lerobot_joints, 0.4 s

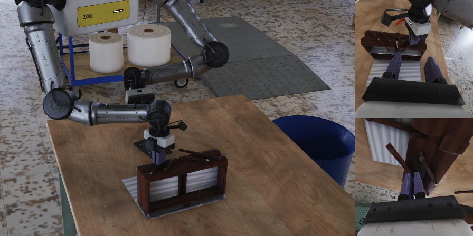R joints 29 6 -53 80 27 -94 126, 459 -10 182, 0 0 -100, 97 24 0, 6. L joints 40 27 -116 123 -43 -93 -81, 301 37 274, 90 -25 -36, -27 -96 -1, 54. Torso joints 583. Base. Camera 1778 -906 1174, -71 52 -46, 58 81 2
{"right_j1.pos": 28.9, "right_j2.pos": 6.3, "right_j3.pos": -52.8, "right_j4.pos": 80.3, "right_j5.pos": 26.6, "right_j6.pos": -93.9, "right_j7.pos": 125.7, "right_grip.pos": 6, "left_j1.pos": 39.9, "left_j2.pos": 27.4, "left_j3.pos": -115.9, "left_j4.pos": 123.0, "left_j5.pos": -43.2, "left_j6.pos": -92.7, "left_j7.pos": -81.2, "left_grip.pos": 57, "t1.pos": 583.1, "forward.pos": 0.0, "left.pos": 0.0, "turn_left.pos": 0.0}

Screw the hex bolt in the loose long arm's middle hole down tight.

{"right_j1.pos": 27.4, "right_j2.pos": 5.3, "right_j3.pos": -50.4, "right_j4.pos": 80.4, "right_j5.pos": 24.3, "right_j6.pos": -94.4, "right_j7.pos": 134.2, "right_grip.pos": 22, "left_j1.pos": 39.9, "left_j2.pos": 27.4, "left_j3.pos": -116.0, "left_j4.pos": 122.9, "left_j5.pos": -43.3, "left_j6.pos": -92.7, "left_j7.pos": -81.1, "left_grip.pos": 57, "t1.pos": 583.8, "forward.pos": 0.1, "left.pos": 0.2, "turn_left.pos": 0.0}
